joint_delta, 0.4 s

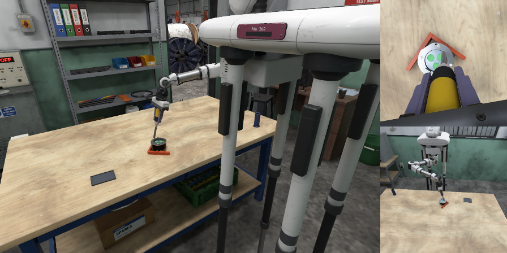R joints 44 99 -96 113 -83 66 -28, 702 154 195, 8 24 -97, 99 10 11, 33. Torso joints 689. Base. Camera -361 636 678, 75 -50 -42, -56 -83 -2

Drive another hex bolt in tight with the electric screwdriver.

R418537473405540600478467
